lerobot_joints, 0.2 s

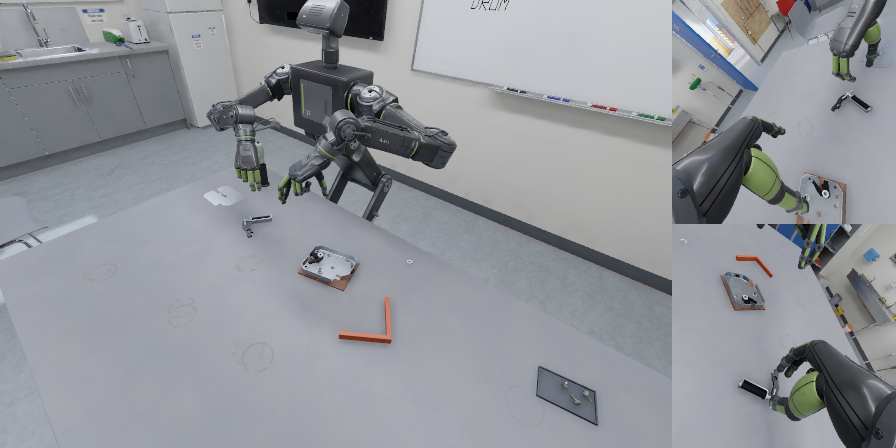R joints 66 22 -67 109 57 -79 27, 436 37 159, -3 -4 -100, 62 79 -5, 35, tips 15 22 125, 24 72 126, 6 72 125, -10 40 66, -21 40 59. L joints 63 72 -47 111 89 -72 0, 460 304 241, -1 0 -100, -82 57 0, 96, tips 15 12 123, 23 -102 125, 6 -107 125, -10 -40 66, -22 -39 59. Torso joints 383. Base. Camera 945 834 714, -59 -50 -63, -66 75 2
{"right_j1.pos": 66.3, "right_j2.pos": 21.7, "right_j3.pos": -66.7, "right_j4.pos": 109.0, "right_j5.pos": 57.0, "right_j6.pos": -78.8, "right_j7.pos": 26.8, "right_grip.pos": 36, "right_thumb_x.pos": 14.9, "right_thumb_y.pos": 22.1, "right_thumb_z.pos": 124.7, "right_index_x.pos": 23.9, "right_index_y.pos": 71.9, "right_index_z.pos": 125.5, "right_middle_x.pos": 6.3, "right_middle_y.pos": 71.7, "right_middle_z.pos": 125.4, "right_ring_x.pos": -9.8, "right_ring_y.pos": 40.0, "right_ring_z.pos": 66.0, "right_little_x.pos": -21.0, "right_little_y.pos": 39.5, "right_little_z.pos": 58.8, "left_j1.pos": 62.9, "left_j2.pos": 72.5, "left_j3.pos": -46.7, "left_j4.pos": 110.9, "left_j5.pos": 88.5, "left_j6.pos": -72.2, "left_j7.pos": 0.0, "left_grip.pos": 100, "left_thumb_x.pos": 15.5, "left_thumb_y.pos": 11.9, "left_thumb_z.pos": 122.7, "left_index_x.pos": 23.4, "left_index_y.pos": -102.2, "left_index_z.pos": 125.4, "left_middle_x.pos": 6.0, "left_middle_y.pos": -106.6, "left_middle_z.pos": 125.2, "left_ring_x.pos": -9.9, "left_ring_y.pos": -40.2, "left_ring_z.pos": 65.9, "left_little_x.pos": -21.6, "left_little_y.pos": -39.4, "left_little_z.pos": 59.4, "t1.pos": 383.3, "forward.pos": 0.0, "left.pos": 0.0, "turn_left.pos": 0.0}

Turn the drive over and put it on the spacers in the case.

{"right_j1.pos": 62.0, "right_j2.pos": 19.7, "right_j3.pos": -70.2, "right_j4.pos": 105.8, "right_j5.pos": 52.4, "right_j6.pos": -73.9, "right_j7.pos": 24.5, "right_grip.pos": 38, "right_thumb_x.pos": 14.9, "right_thumb_y.pos": 20.8, "right_thumb_z.pos": 124.9, "right_index_x.pos": 24.0, "right_index_y.pos": 72.4, "right_index_z.pos": 125.6, "right_middle_x.pos": 6.3, "right_middle_y.pos": 72.1, "right_middle_z.pos": 125.7, "right_ring_x.pos": -9.8, "right_ring_y.pos": 40.1, "right_ring_z.pos": 66.1, "right_little_x.pos": -21.0, "right_little_y.pos": 39.5, "right_little_z.pos": 59.0, "left_j1.pos": 62.9, "left_j2.pos": 72.4, "left_j3.pos": -46.7, "left_j4.pos": 110.9, "left_j5.pos": 88.5, "left_j6.pos": -72.2, "left_j7.pos": 0.1, "left_grip.pos": 100, "left_thumb_x.pos": 15.7, "left_thumb_y.pos": 11.7, "left_thumb_z.pos": 122.9, "left_index_x.pos": 23.8, "left_index_y.pos": -106.2, "left_index_z.pos": 123.5, "left_middle_x.pos": 5.9, "left_middle_y.pos": -106.6, "left_middle_z.pos": 125.1, "left_ring_x.pos": -9.9, "left_ring_y.pos": -40.5, "left_ring_z.pos": 65.2, "left_little_x.pos": -21.6, "left_little_y.pos": -39.1, "left_little_z.pos": 58.7, "t1.pos": 383.3, "forward.pos": 0.0, "left.pos": 0.1, "turn_left.pos": 0.0}
